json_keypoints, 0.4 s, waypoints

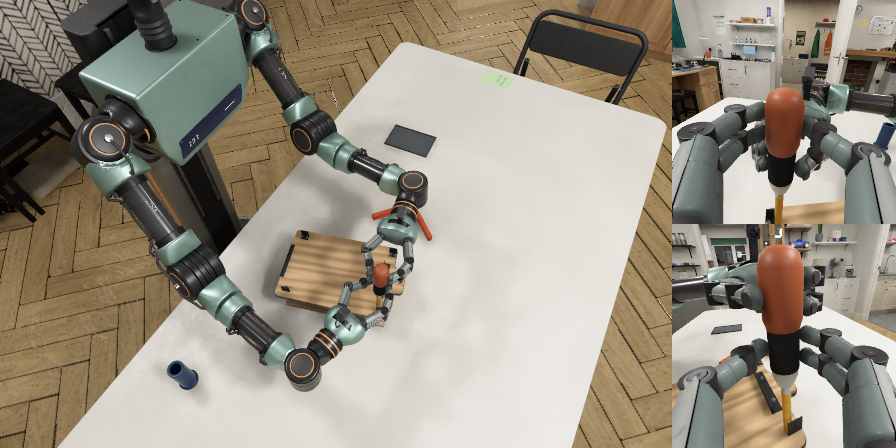R 655 -139 207, 19 98 -1, 98 -19 1, 27, tips 0 -23 146, 12 21 147, -12 21 147. L 655 -127 253, 15 -99 0, -99 -15 0, 27, tips 0 22 145, 12 -22 146, -12 -22 146. Base. Camera 829 -524 1088, -32 46 -83, 86 51 -5
{"right": {"points": [632.2, -256.8, 208.3, 631.8, -134.5, 206.5, 678.1, -143.5, 207.2], "thumb": [0.0, -22.9, 145.7], "index": [11.5, 21.3, 146.9], "middle": [-11.5, 21.2, 147.1]}, "left": {"points": [636.7, -8.6, 253.8, 631.8, -130.8, 253.3, 678.6, -123.5, 253.2], "thumb": [0.0, 22.3, 145.1], "index": [11.5, -22.2, 146.2], "middle": [-11.5, -22.2, 145.8]}, "base": [0.0, 0.0, 0.000]}

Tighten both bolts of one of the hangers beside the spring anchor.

{"right": {"points": [631.5, -257.3, 208.0, 640.1, -136.8, 206.3, 668.1, -142.1, 206.7], "thumb": [0.0, 3.7, 133.9], "index": [11.5, 0.1, 138.0], "middle": [-11.5, -0.5, 138.3]}, "left": {"points": [636.3, -8.3, 253.8, 638.8, -129.4, 253.4, 670.9, -124.4, 253.3], "thumb": [0.0, -9.9, 130.0], "index": [11.5, 4.8, 134.3], "middle": [-11.5, 3.4, 135.6]}, "base": [0.1, -0.6, 0.000]}
